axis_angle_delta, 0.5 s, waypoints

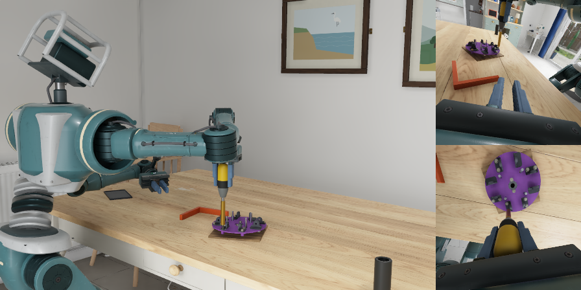R 411 -312 185, 1 1 -100, 41 -91 0, 36. L 472 54 91, -34 -92 -22, -94 34 0, 18. Base. Camera -783 -1405 543, 72 68 -14, 68 -73 0

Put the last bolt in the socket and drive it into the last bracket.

right position: -0.1 -0.1 -0.4; gripper: 0.0
left position: 0.0 0.0 0.0
base: 0.0 0.0 0.0
